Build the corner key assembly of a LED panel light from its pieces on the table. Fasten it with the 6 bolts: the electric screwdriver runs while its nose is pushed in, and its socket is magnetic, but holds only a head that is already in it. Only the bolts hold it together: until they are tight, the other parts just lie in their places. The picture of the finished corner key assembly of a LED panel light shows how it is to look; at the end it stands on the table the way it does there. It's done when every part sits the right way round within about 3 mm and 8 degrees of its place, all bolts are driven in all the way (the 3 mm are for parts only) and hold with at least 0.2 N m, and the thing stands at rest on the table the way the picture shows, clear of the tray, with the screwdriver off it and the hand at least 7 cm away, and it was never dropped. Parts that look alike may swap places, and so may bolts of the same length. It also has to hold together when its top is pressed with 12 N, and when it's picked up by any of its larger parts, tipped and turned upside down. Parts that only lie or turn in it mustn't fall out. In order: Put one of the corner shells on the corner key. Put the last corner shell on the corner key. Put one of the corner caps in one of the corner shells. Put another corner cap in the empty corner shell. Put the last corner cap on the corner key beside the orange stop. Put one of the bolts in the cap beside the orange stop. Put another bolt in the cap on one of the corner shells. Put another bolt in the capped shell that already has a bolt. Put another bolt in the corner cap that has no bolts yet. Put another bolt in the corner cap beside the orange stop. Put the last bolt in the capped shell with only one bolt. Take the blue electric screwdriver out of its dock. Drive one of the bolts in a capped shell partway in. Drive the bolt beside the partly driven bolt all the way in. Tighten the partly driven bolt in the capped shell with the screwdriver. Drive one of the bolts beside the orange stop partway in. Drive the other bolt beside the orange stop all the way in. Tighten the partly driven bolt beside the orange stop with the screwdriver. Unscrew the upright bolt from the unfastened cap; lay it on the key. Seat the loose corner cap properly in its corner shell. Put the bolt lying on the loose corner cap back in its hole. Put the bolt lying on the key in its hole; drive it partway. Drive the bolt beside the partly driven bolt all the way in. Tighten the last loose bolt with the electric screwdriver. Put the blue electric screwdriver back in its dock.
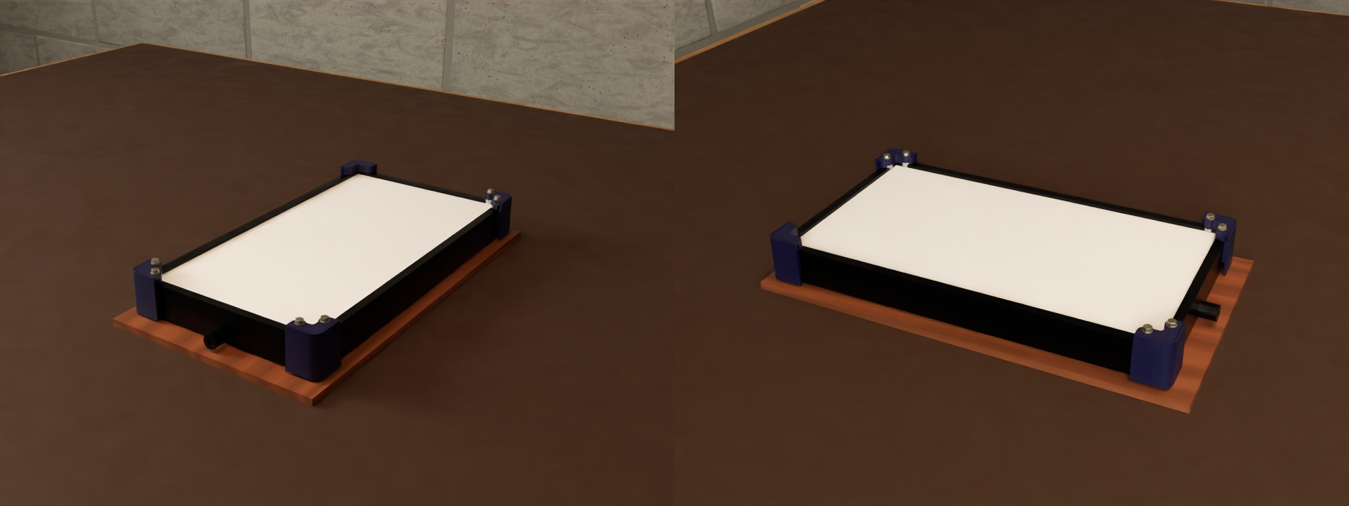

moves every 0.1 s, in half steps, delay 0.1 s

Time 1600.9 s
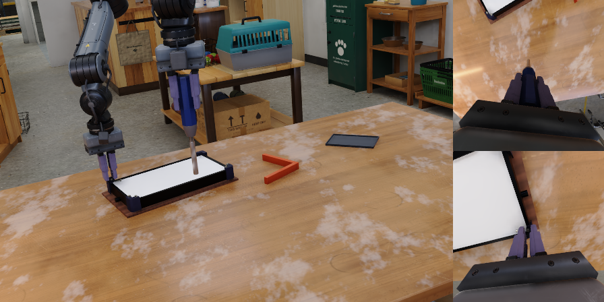C520 R410630581496600501406497467012e414517640 L474568517502600501600498497030e538469500

R500500500500560500500
R501500499500560500500
R501500499500560500500
R500500500501560499500
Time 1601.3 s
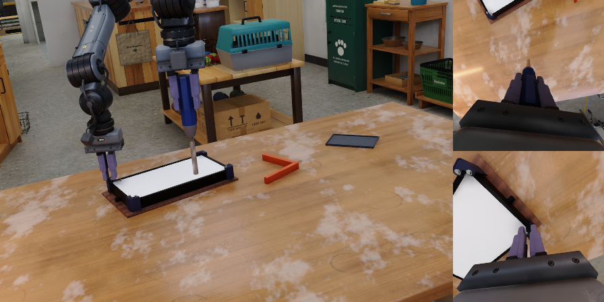C520 R411630580497600502401497513012e415520642 L474568517502600501600498497030e538469500

R499500499501560499500
R500500497500560500500
R500500500500560500500
R499502501500560500500
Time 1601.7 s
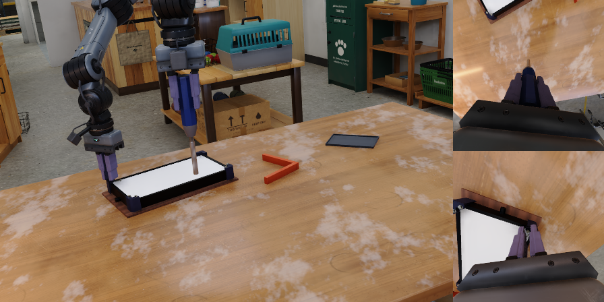C520 R411630580499600503418498557012e416523644 L474568517502600501600498497030e538469500

R497500500500560500500
R501500499500560500500
R501500499500560500500
R501500499500560500500
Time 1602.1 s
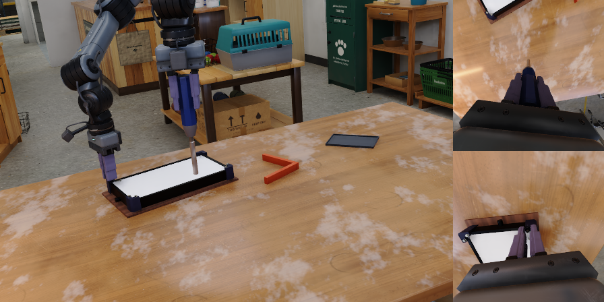C520 R410630579501600503452498588012e417526645 L474568517502600501600498497030e538469500

R500500500500558500500
R499500499500560500500
R499500499500560500500
R501500499500560500500
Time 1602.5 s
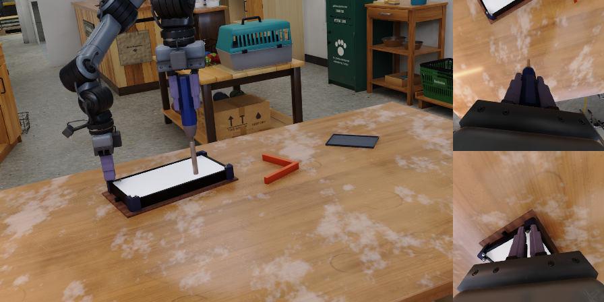C520 R410630578502600502496498600012e418529647 L474568517502600501600498497030e538469500

R500500500500556500500
R500500500500534500500
hold
hold
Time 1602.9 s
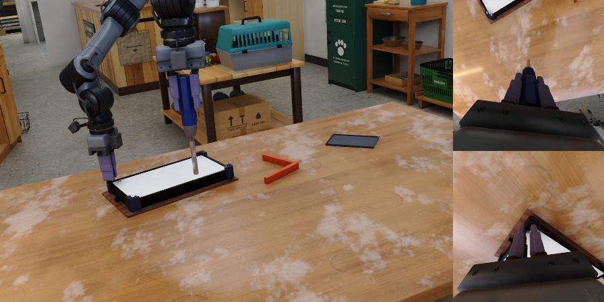C520 R409630578502600501523498597012e419531648 L474568517502600501600498497030e538469500

hold
hold
hold
R499500499
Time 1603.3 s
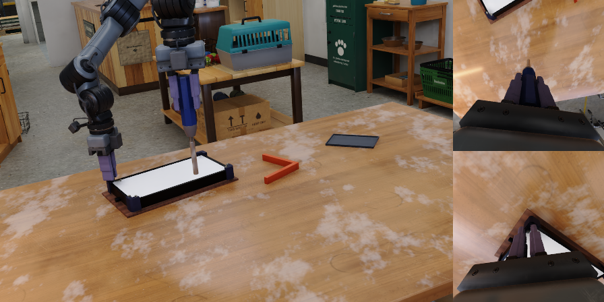C520 R409630578502600501522498597012e419531648 L474568517502600501600498497030e538469500

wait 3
R500500500500500500497
hold
R500500500500500500507
hold
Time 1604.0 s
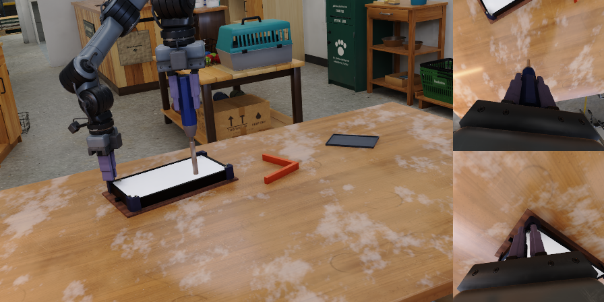C520 R409630578502600501522498597008e419531648 L474568517502600501600498497030e538469500

R500500500500500500497
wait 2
R500500500500500500507
hold
R500500500499500499497
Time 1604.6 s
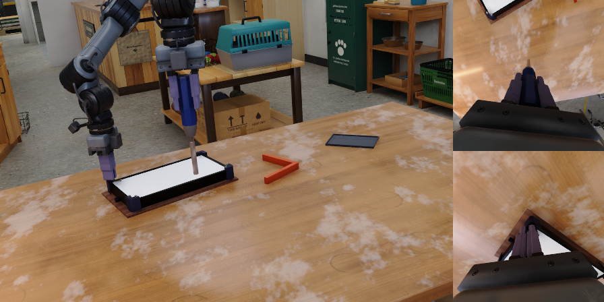C520 R409630578502600501522498597005e419531648 L474568517502600501600498497030e538469500

hold
hold
R500500500500500500497
hold
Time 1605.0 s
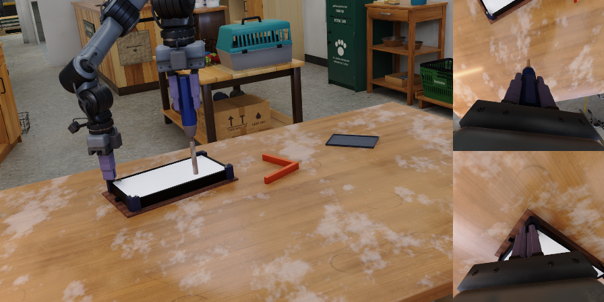C520 R409630578503600501522498597005e419531648 L474568517502600501600498497030e538469500

hold
hold
R499500499500500500507
hold
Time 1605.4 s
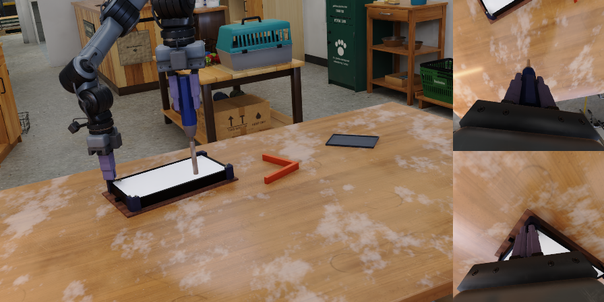C520 R409631578503600501522498597005e419531648 L474568517502600501600498497030e538469500

hold
hold
hold
R500500500
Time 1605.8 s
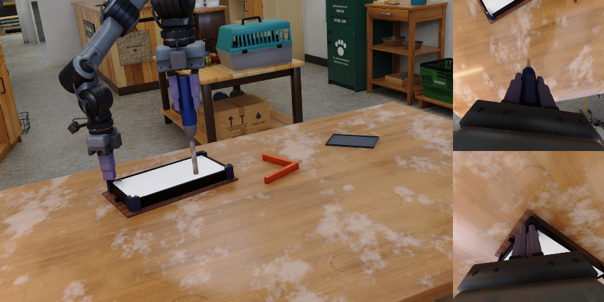C520 R409630578503600501522498597005e419531648 L474568517502600501600498497030e538469500

hold
hold
hold
hold
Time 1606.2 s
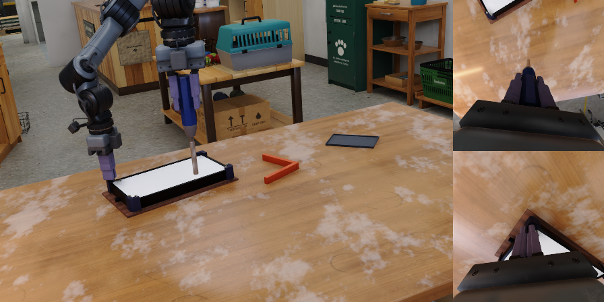C520 R409630578503600501522498597005e419531648 L474568517502600501600498497030e538469500

hold
hold
hold
R500500500500496500500
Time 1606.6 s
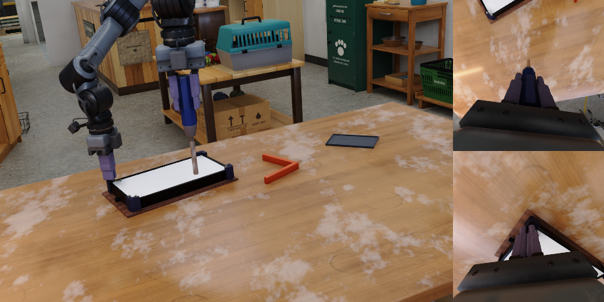C520 R409631578503600501522498597005e419531648 L474568517502600501600498497030e538469500

R500500500500468500500
R499500499501438501500
R500500497501424501500
R500500497499422501500
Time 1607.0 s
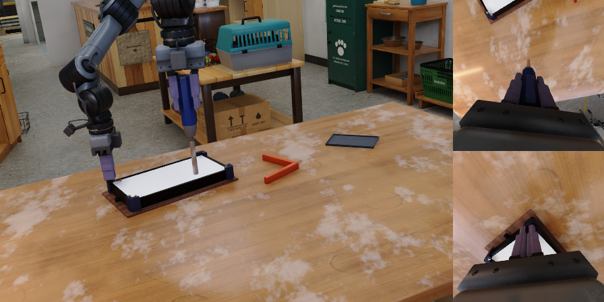C520 R410631578502600503483498599005e418528646 L474568517502600501600498497030e538469500

R500500500499422501500
R500500500500422500500
R500500500500422500500
R501500499500422500500
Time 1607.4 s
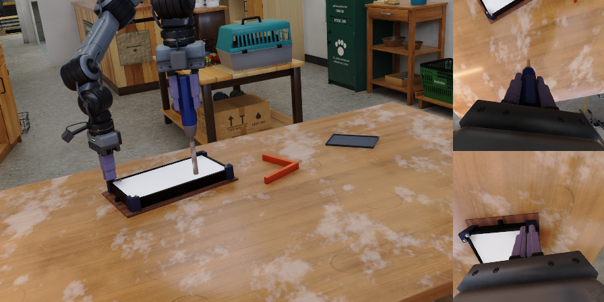C520 R410631579500600503430498572005e417525644 L474568517502600501600498497030e538469500

R501500499500424500500
R501500499499424501500
R500500500499422501500
R500500500500422500500
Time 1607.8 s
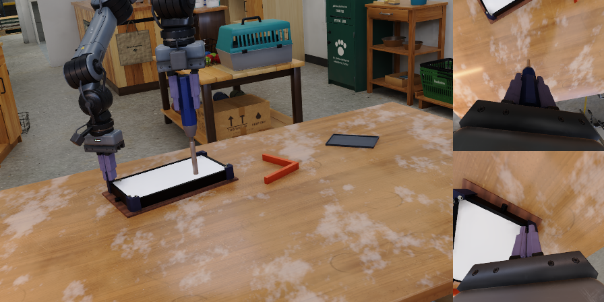C520 R410631580497600502402497520005e415521642 L474568517502600501600498497030e538469500

R501500499500424500500
R501500499500424500500
R501500499500422500500
R501500499500422500500
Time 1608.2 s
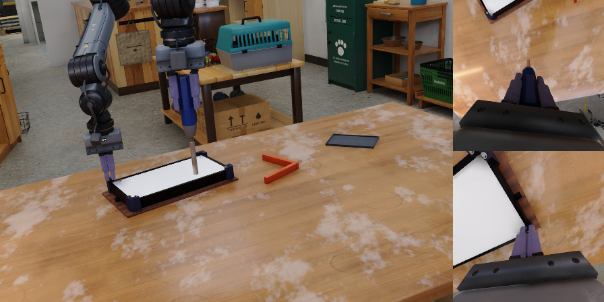C520 R410631581496600501408497461005e415517639 L474568517502600501600498497030e538469500

R501500499500422500500
R501500499499422501500
R501500499499422501500
R501500499500424500500
